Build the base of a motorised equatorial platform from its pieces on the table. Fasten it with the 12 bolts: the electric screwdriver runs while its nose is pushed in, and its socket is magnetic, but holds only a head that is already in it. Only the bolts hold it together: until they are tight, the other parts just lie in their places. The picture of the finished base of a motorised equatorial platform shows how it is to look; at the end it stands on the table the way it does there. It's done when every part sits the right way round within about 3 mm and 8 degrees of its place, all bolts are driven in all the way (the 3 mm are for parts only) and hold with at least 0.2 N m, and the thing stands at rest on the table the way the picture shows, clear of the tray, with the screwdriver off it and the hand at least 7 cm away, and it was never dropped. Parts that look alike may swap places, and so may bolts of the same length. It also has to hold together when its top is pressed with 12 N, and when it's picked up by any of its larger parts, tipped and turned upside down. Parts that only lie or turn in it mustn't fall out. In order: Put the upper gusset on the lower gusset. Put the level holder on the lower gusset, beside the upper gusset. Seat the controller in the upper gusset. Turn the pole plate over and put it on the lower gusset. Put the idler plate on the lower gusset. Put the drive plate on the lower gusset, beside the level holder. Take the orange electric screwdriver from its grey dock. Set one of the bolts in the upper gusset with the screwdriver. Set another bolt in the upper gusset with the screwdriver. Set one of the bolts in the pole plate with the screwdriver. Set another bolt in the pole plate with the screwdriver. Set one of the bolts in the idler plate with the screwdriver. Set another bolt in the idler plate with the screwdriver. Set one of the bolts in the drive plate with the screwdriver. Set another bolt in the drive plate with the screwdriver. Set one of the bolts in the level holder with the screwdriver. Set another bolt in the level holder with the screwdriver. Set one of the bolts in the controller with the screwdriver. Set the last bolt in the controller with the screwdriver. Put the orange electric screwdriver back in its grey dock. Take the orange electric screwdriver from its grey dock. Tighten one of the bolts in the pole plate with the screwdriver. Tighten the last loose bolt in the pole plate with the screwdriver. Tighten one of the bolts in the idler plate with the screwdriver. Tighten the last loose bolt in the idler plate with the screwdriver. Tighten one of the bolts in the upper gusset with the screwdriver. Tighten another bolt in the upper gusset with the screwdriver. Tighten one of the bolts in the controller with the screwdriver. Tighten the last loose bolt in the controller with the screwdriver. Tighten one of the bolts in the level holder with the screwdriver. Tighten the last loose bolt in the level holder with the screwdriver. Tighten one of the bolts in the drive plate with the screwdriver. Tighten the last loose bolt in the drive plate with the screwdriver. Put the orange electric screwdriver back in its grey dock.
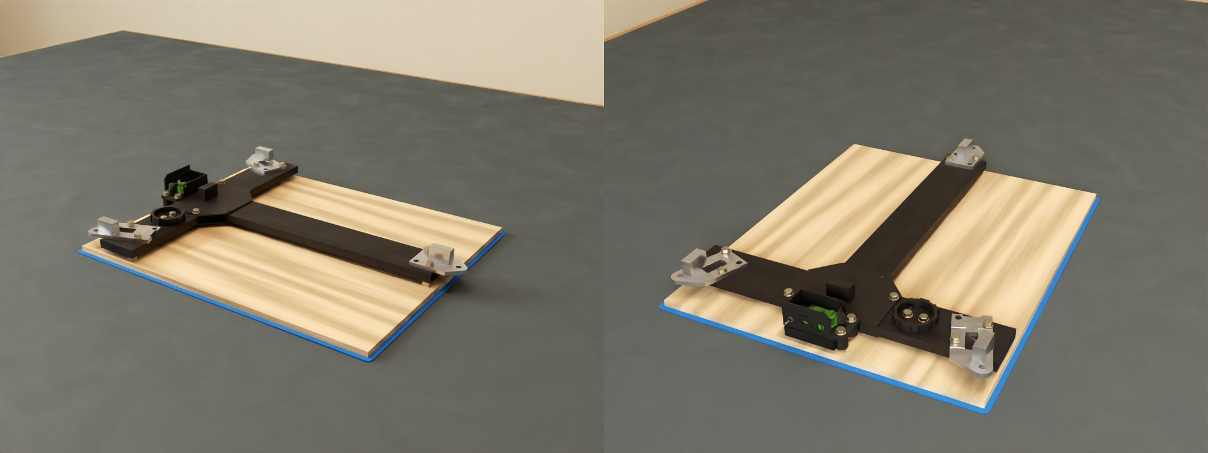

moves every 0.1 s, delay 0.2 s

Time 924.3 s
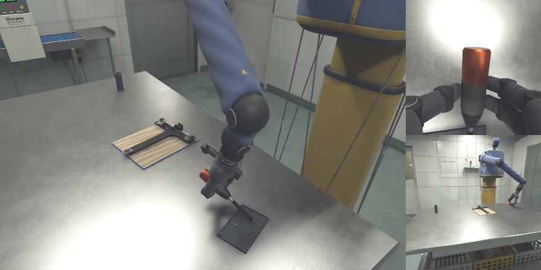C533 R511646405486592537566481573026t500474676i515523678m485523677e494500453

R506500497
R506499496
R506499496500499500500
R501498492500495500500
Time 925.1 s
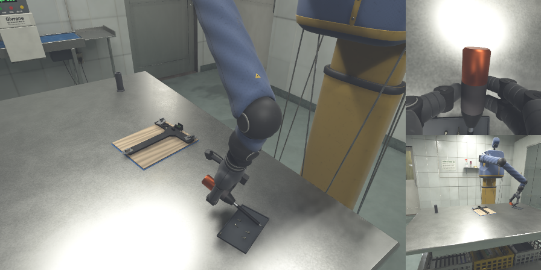C533 R512647397481592534554481582026t500474676i515523678m485523677e501498445

R494498471499475500500e514499487
R498498471499474501500e513502489
R501499471499474501500e509509494
R504499471499473501500e503515500
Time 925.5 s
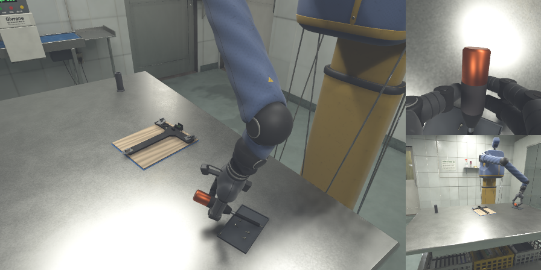C533 R508647385471592526524481595026t500474676i515523678m485523677e506496441

R505498472499473500500e503509500
R508497475499475500500e501507501
R510495479499478501500e500506502
R512497486499483500500e497509504
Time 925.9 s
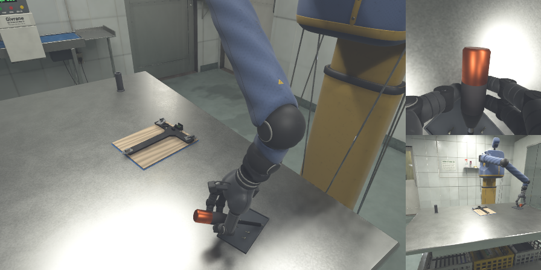C533 R510646371462592511480481596026t500474676i515523678m485523677e508500440

R511497492499487500500e495509506
R512499497499490500500
R511498499499492500500
R509498501
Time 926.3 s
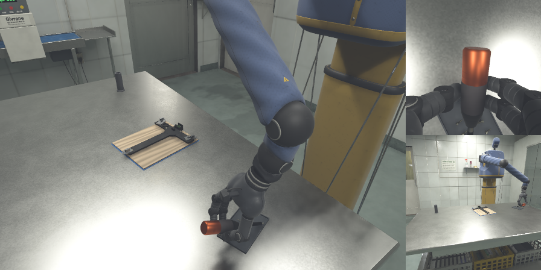C533 R514646366461592502461481590026t500474676i515523678m485523677e507502441

R507499503500498500500
R506499503
R504499503
hold
